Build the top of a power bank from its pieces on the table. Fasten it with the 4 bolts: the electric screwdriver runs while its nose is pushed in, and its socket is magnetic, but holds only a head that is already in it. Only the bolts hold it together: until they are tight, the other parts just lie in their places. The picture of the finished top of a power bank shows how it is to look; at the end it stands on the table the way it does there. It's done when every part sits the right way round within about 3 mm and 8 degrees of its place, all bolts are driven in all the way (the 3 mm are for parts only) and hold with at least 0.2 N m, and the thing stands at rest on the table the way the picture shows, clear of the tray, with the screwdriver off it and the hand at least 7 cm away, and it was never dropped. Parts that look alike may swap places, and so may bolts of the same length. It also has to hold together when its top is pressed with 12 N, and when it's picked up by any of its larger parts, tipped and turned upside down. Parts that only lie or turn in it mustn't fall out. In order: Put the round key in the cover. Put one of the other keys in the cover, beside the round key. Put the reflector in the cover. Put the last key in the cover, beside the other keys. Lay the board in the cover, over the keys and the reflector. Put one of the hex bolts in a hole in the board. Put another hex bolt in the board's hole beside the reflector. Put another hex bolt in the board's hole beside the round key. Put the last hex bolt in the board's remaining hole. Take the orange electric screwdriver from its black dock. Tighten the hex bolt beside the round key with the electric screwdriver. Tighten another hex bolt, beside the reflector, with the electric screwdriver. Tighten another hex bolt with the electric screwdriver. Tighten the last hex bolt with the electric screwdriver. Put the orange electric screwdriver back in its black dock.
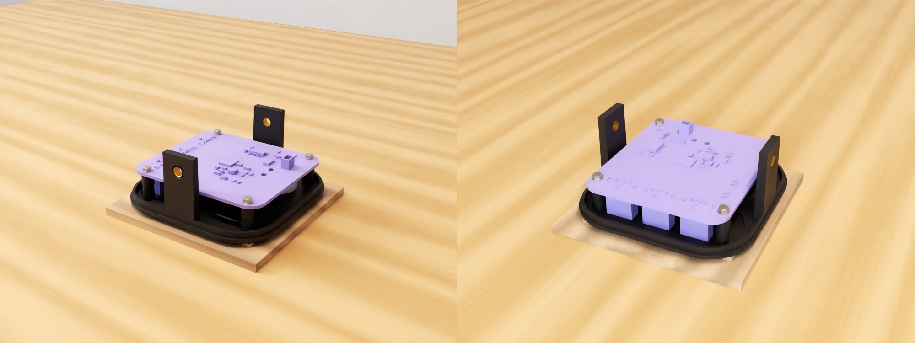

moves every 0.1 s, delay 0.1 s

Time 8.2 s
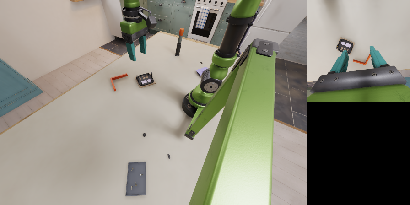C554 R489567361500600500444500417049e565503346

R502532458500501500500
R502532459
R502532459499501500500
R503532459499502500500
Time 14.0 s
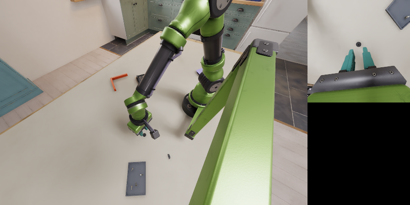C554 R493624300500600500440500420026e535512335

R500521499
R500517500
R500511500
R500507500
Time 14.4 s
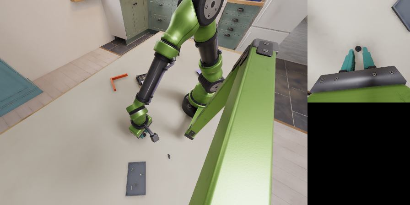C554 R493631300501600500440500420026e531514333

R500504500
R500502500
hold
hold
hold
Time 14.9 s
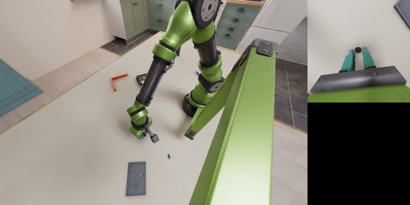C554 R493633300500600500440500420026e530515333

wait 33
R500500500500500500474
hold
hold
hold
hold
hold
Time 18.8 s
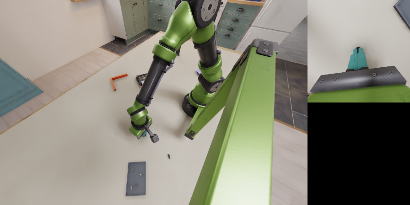C554 R493633300500600500440500420003e530515333

hold
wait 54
R500499500
R500493500
R500486503
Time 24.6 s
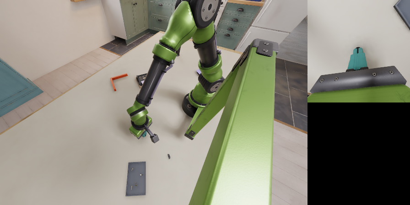C554 R493633300500600500440500420003e530515333

R500480515
R500478528
R500480540
R500483549
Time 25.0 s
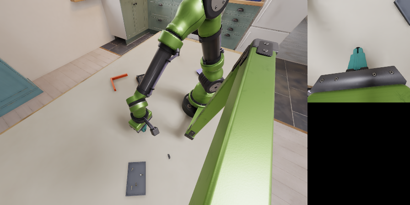C554 R493625306500600500440500420003e536511337

R500486553
R500488554
R501489555
R500490555
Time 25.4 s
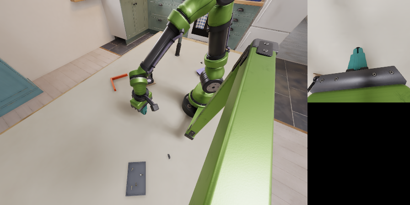C554 R492619328500600499440500420003e545507345

R499492555
R498494556
R500496556
R501497555
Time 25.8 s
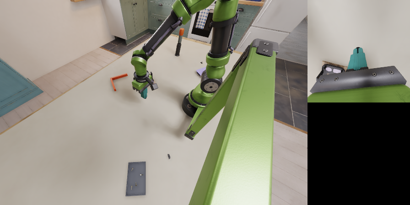C554 R492615352500600499440500420003e550506350

R500499554
R500500553
R500500554
R499500556
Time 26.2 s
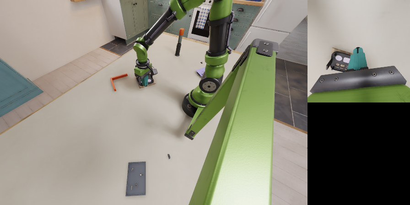C554 R492614375500600499440500420003e548507356

R499502555
R499504552
R499507545
R500509536
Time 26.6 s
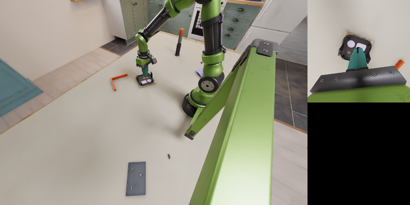C554 R491615399500600499440500420003e543511366

R501512527
R500513519
R500511510
R500507504
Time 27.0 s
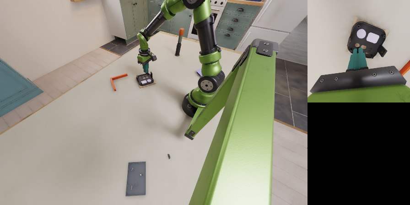C554 R491620411500600500440500420003e540515373

hold
R500501500
hold
hold
hold
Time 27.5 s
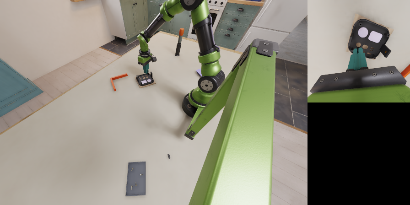C554 R491622412500600500440500420003e539516374

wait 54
R500503500
R499508500
R500512499
R500515499
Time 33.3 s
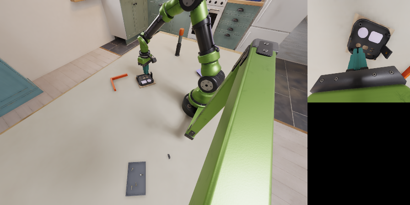C554 R491625412500600500440500420003e538517375

R501513500
R501509500
R501505500
R500503500
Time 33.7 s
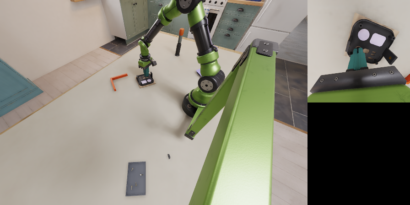C554 R491629412500600500440500420003e536518376

R499502500
hold
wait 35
R500501500
R500502500
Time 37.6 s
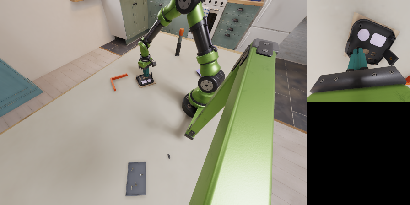C554 R491630412500600500440500420003e536519377

hold
R501502500
R501502500
R500502500
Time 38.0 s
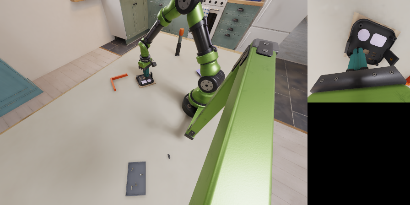C554 R491630412500600500440500420003e535519377

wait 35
R500501500500500500514
R500501500500500500507
hold
hold
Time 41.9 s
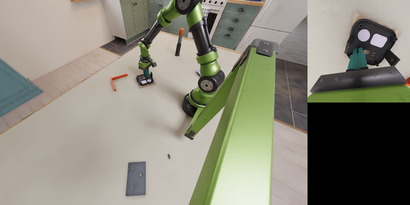C554 R491631412500600500440500420003e535519377

hold
hold
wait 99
R500499500
R500495500
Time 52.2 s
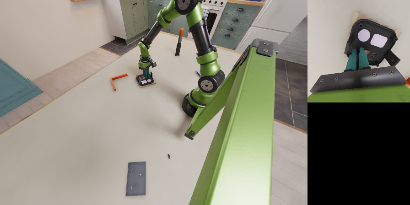C554 R491631412500600500440500420009e535519377

R500489500
R503479502
R508468504500500500521
R519465509
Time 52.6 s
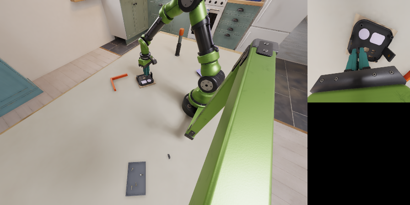C554 R492624412500600500440500420009e537517376

R532468514
R542476518500499500500
R547483520
R550488522
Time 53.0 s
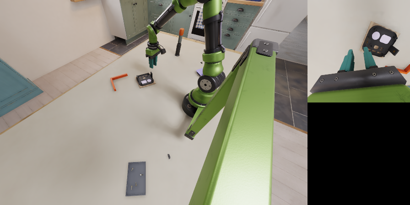C554 R506612419500600500441500419030e548511371

R551491523500499499500
R551495521
R550497520500499500500
R550499520
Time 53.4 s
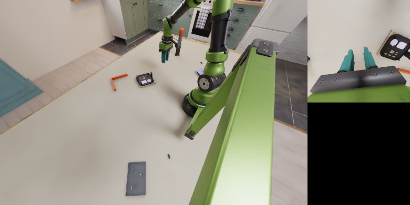C554 R528608428500600500442500419030e557508370

R549499520
R549500521500499499500
R550501521
R550503521
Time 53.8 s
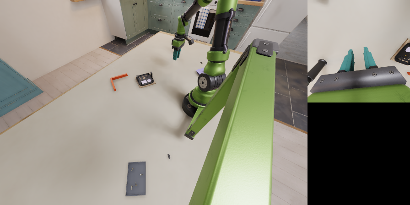C554 R549608437500600500443500418030e562508373

R549504521500499500500
R549505521
R549505521
R549506521500499499500
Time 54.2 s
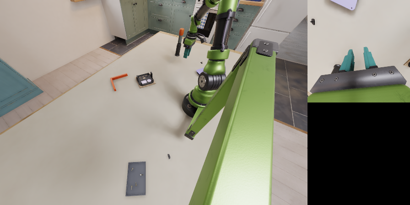C554 R570610447500600499444499417030e567511380

R548508521e507514523
R546509520e501516525
R544510519501499500500e499518526
R540510517
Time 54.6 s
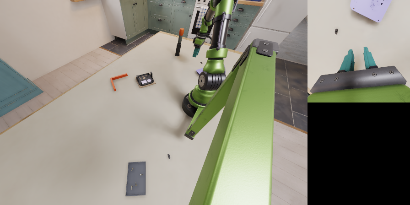C554 R591613456500600499444499417030e570517390

R536510515e505519522
R529509512e502518519
R522509510e501516516
R515509506
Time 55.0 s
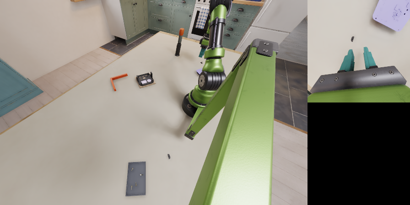C554 R605618462500600500445500416030e572525399

R509508503e499508508
R504504501
R501501501
hold
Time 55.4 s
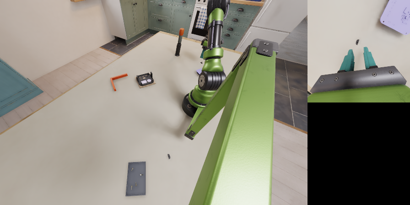C554 R608620463500600500445500416030e572529403

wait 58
R501502500500502500497
R502506500500507500507
R503510500500515500500
R504512500500522500500
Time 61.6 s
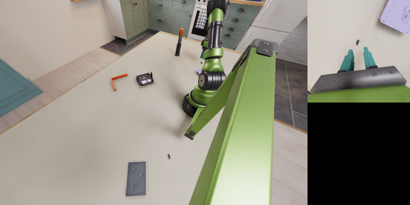C554 R609621463500600500441500419027e572529403

R504513500500526500500
R503514500500526500500
R503513499500521500500
R502512499500512500500
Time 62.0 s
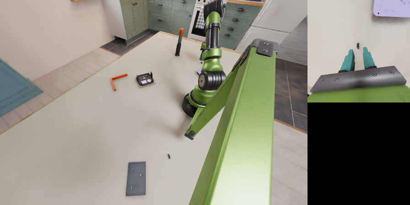C554 R610627463500600500417500445027e571533407

R501510500500505500500
R500509500
R500506501
R500504501500500500500
